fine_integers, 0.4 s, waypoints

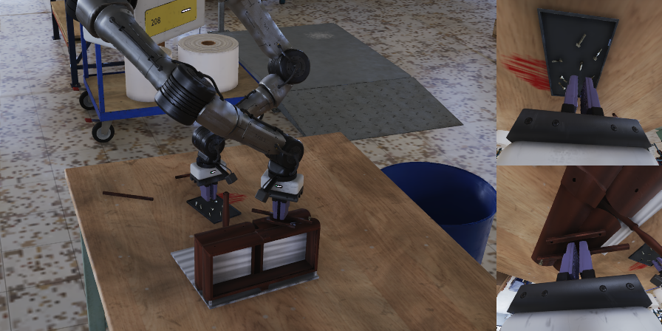R 486 -79 183, 0 0 -100, -97 -24 0, 6. L 147 78 45, 0 0 -100, -41 -91 0, 9. Base. Camera 1321 -1506 1174, -49 74 -46, 83 56 2
48645,-7862,18264,-24733,19301,15,603,14666,7838,4516,-30700,6628,-10,949,0,0,0

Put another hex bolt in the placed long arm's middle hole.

47593,-7693,18162,-13395,28404,52,2,14671,7864,4503,-30698,6632,-15,974,5,8,2
